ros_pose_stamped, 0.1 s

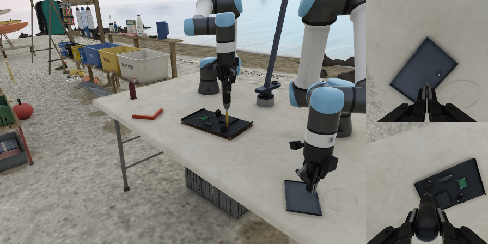R 433 103 235, -2 2 -100, -26 -97 -1, 36. L 577 596 59, 0 0 -100, -97 25 0, 2. Camera 1263 898 590, -54 -73 -41, -79 61 -6
right_pose: {position: {x: 0.4334, y: 0.1030, z: 0.2348}, orientation: {x: -0.991, y: 0.130, z: 0.011, w: 0.007}}
right_gripper: {position: 0.0361}
left_pose: {position: {x: 0.5772, y: 0.5958, z: 0.0588}, orientation: {x: 0.612, y: -0.791, z: 0.002, w: 0.000}}
left_gripper: {position: 0.0016}

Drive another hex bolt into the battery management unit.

right_pose: {position: {x: 0.4344, y: 0.1011, z: 0.2387}, orientation: {x: -0.991, y: 0.131, z: -0.001, w: -0.002}}
right_gripper: {position: 0.0206}
left_pose: {position: {x: 0.5772, y: 0.5957, z: 0.0588}, orientation: {x: 0.612, y: -0.791, z: 0.002, w: 0.000}}
left_gripper: {position: 0.0000}
